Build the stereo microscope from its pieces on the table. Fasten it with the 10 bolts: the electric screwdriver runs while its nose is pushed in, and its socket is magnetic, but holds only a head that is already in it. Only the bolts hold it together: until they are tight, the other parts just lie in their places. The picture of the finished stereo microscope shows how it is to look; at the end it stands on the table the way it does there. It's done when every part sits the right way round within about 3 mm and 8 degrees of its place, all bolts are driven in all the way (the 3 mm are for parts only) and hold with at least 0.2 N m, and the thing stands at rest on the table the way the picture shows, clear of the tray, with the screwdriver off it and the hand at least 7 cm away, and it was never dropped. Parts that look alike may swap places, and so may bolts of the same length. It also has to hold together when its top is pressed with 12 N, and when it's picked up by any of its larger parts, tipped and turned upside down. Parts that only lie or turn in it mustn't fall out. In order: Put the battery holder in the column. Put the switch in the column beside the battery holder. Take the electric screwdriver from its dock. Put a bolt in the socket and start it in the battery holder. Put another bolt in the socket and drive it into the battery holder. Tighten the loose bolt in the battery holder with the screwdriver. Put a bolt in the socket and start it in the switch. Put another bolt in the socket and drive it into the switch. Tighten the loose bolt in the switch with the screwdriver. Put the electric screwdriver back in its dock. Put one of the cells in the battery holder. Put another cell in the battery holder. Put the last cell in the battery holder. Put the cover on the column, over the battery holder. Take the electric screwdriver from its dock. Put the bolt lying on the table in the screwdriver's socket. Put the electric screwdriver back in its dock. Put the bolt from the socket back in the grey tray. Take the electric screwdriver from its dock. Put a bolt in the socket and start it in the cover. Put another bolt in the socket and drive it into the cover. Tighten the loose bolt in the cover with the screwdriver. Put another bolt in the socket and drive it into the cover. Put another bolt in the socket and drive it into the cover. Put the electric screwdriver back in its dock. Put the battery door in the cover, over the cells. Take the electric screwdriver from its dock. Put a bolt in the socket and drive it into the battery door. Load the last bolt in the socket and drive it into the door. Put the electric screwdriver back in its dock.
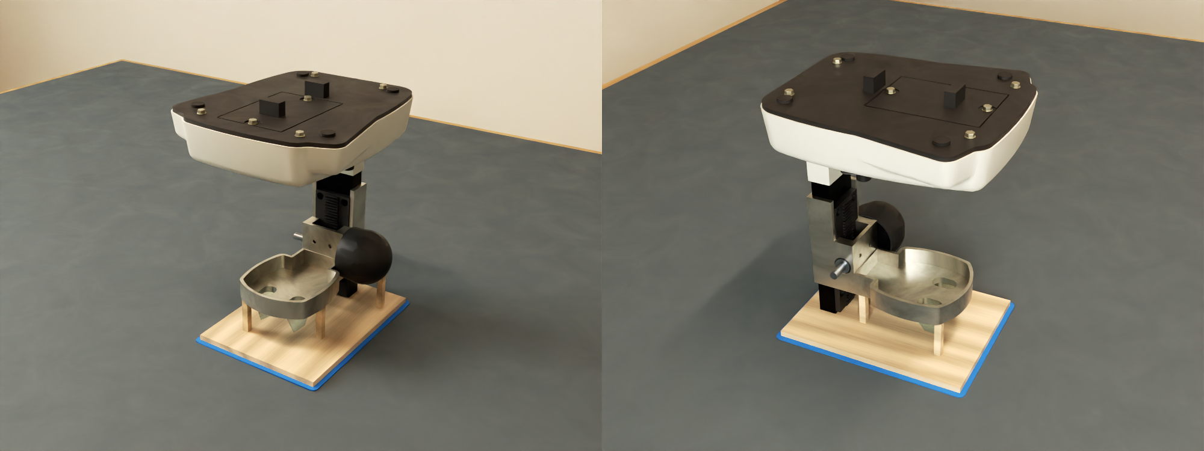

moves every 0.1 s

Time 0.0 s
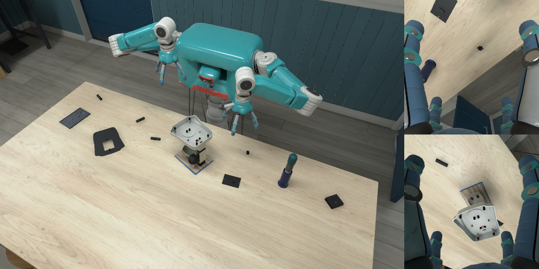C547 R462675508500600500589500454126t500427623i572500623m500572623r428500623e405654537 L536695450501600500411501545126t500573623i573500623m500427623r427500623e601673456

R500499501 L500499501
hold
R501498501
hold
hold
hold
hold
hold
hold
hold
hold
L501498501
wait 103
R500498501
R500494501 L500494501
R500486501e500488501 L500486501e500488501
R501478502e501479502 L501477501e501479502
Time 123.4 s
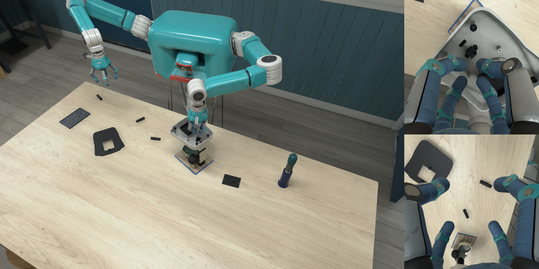C547 R380693526500600500595499531071t500458623i542500623m500542623r457500623e349625589 L492709452499600501425500433020t500517623i517500623m500483623r482500623e562646471

hold
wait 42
L503498500500501500500t500502500i502500500m500498500r499500500
L509497498500504500500
L519496494500508500500t500507500i507500500m500493500r494500500
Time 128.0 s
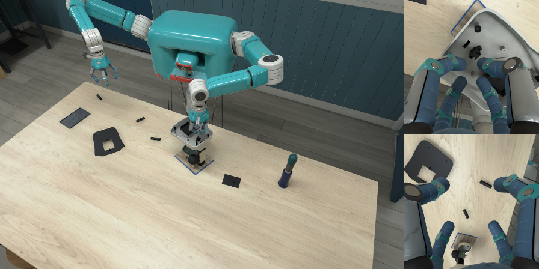C547 R380693526500600500595499531071t500458623i542500623m500542623r457500623e349625589 L494708451499600501423500437024t500519623i518500623m500482623r482500623e563646471

L534495490500513500500i507500500m500493500r493500500e528496507
L546494486500518500500t500506500i507500500m500494500
L550493484499520500500t500509500i510500500m500491500r491500500
L551494484499521500500t500506500i506500500m500494500r494500500
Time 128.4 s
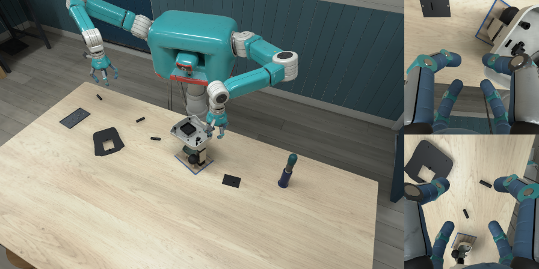C547 R380693526500600500595499531071t500458623i542500623m500542623r457500623e349625589 L514706445499600500409500459041t500528623i527500623m500473623r473500623e578645475

L552495484500522500500t500511500i512500500m500488500r488500500
L553496484500522499500t500505500i505500500m500494500r494500500
L555497483500522499500t500511500i512500500m500488500r488500500
L556497482500522500500t500504500i505500500m500495500r495500500
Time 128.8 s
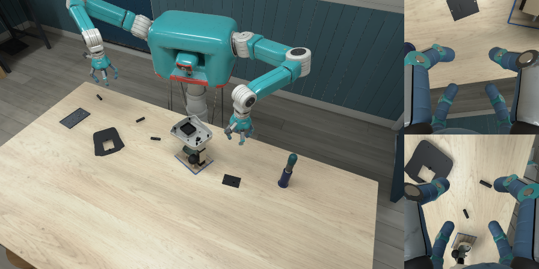C547 R380693526500600500595499531071t500458623i542500623m500542623r457500623e349625589 L537706438500600501400500491061t500538623i537500623m500463623r463500623e592646482

L554495482499521500500t500511500i512500500m500488500r488500500
L553494482499521499500t500510500i511500500m500489500r489500500
L552494483500522499500i509500500m500491500e515497514
L551495484500522500500
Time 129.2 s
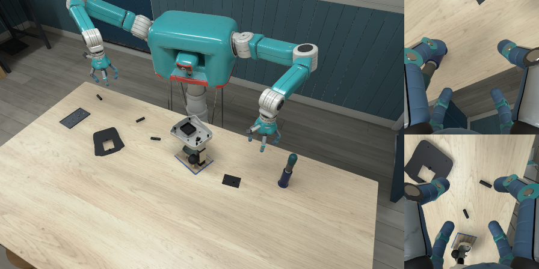C547 R380693526500600500595499531071t500458623i542500623m500542623r457500623e349625589 L560704430500600500403500523082t500548623i547500623m500453623r452500623e601646489

L551494483500522500500
L551494483500522499500
L549495483499521499500
L544496485499519500500
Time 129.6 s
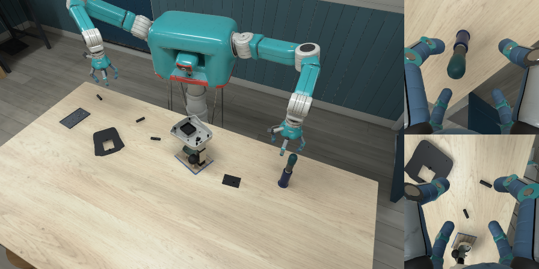C547 R380693526500600500595499531071t500458623i542500623m500542623r457500623e349625590 L579703424500600500413500549083t500549623i548500623m500452623r451500623e604647492

R500499501 L533496489500514500500
L520497493500509499500
L508497496
L502498499
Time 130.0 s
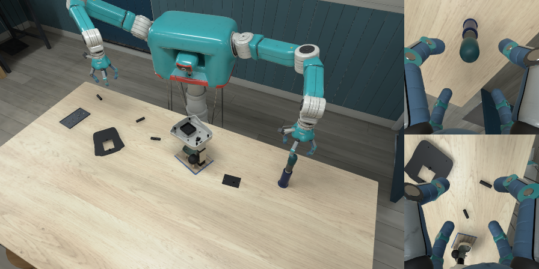C547 R380693526500600500595499531071t500458623i542500623m500542623r457500623e349625590 L589702420501600500421500561083t500549623i548500623m500452623r451500623e604648491

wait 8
L500498501
hold
hold
hold
hold
hold
hold
L500500500
L501507499
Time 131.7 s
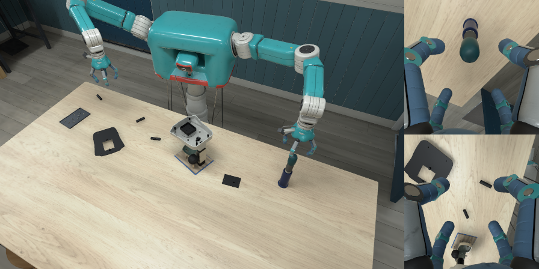C547 R380693526500600500595499531071t500458623i542500623m500542623r457500623e349625590 L589702420501600500421501561083t500549623i548500623m500452623r451500623e604648491

L501516498500500501500
L501524498
L501528499
L500530501
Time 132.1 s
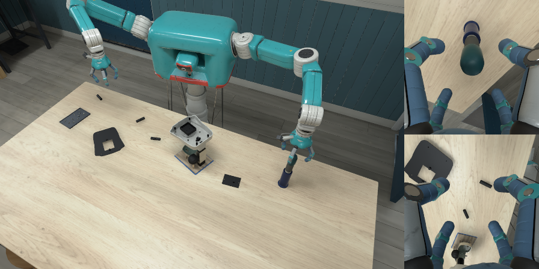C547 R380693526500600500595499531071t500458623i542500623m500542623r457500623e349625590 L589712419500600500420500561083t500549623i548500623m500452623r451500623e603652490

L499530502
L500530501e499509497
Re500499500 L501528499
L500523498499500501500e497509496
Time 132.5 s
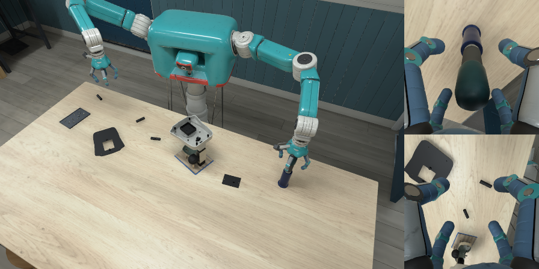C547 R380693526500600500595499531071t500458623i542500623m500542623r457500623e349624589 L589724419500600500421500561083t500549623i548500623m500452623r451500623e603657488

Re500504501 L500518500
L500506500e499502499
L500502502
hold
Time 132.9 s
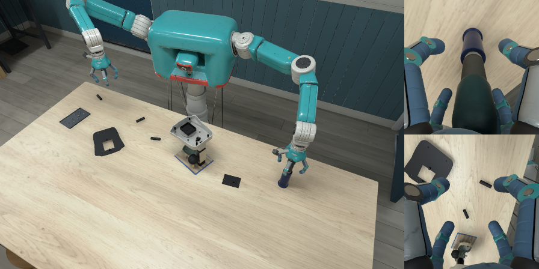C547 R380693526500600501595499531071t500458623i542500623m500542623r457500623e349624589 L589731419499600500421500561083t500549623i548500623m500452623r451500623e602659488

hold
hold
L501500501
L501503501
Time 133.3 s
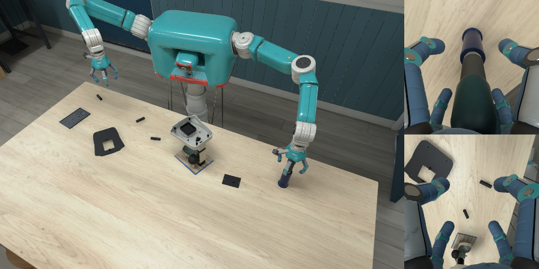C547 R380693526500600500595499531071t500458623i542500623m500542623r457500623e349624589 L589731419499600500420500561083t500549623i548500623m500452623r451500623e602659488

L501504501
L500504500
L500503500
L500498501
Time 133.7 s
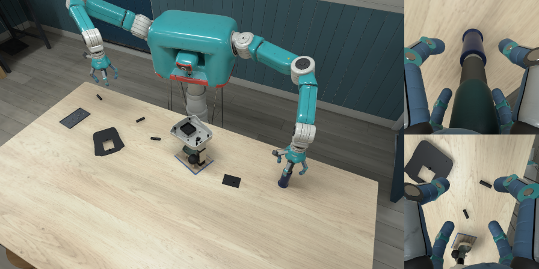C547 R379693526500600500595499531071t500458623i542500623m500542623r457500623e349624589 L589733419499600499421500561083t500549623i548500623m500452623r451500623e602660488

L501498501
hold
hold
hold
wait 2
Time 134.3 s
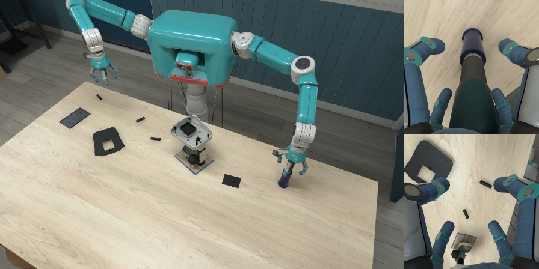C547 R380693526500600500595499531071t500458623i542500623m500542623r457500623e349624589 L589733419499600500421500561083t500549623i548500623m500452623r451500623e602660488

Lt500495500i495500500m500505500r505500500
hold
Lt500495500i495500500
Lt500495500i495500500m500505500r505500500
Lt500495500i495500500m500505500r505500500
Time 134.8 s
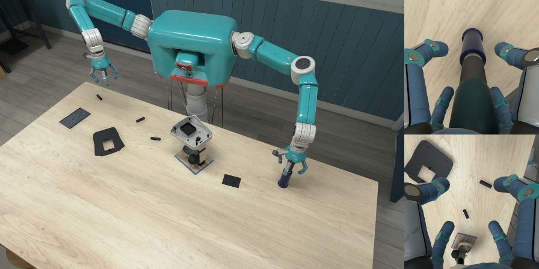C547 R380693526500600500595499531071t500458623i542500623m500542623r457500623e349624589 L589733419499600500421500561073t500543623i543500623m500457623r456500623e602660488

Lt500495500i495500500m500505500r505500500
Lt500495500i495500500m500505500r505500500
Lt500495500i495500500m500505500r505500500
Lt500495500i495500500m500505500r505500500
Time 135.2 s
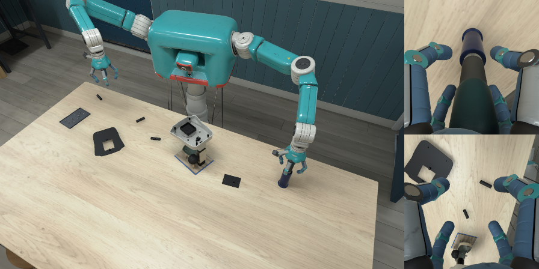C547 R380693526500600500595499531071t500458623i542500623m500542623r457500623e349624589 L589733419499600500421500561063t500538623i538500623m500461623r461500623e602660488

Lt500495500i495500500m500505500r505500500
Lt500495500i495500500m500506500r505500500
Lt500495500i495500500m500506500r505500500
Lt500495500i495500500m500506500r506500500
